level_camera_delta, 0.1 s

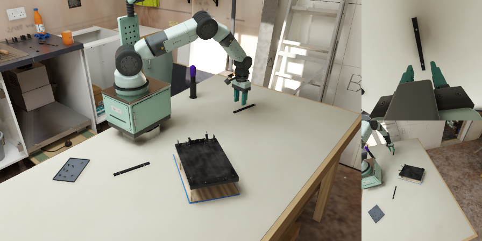R 298 779 1550, 0 100 0, 57 0 -82, 45. Camera 838, -2 50 87, 100 3 0

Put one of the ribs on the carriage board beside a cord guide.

R501502500500500500476
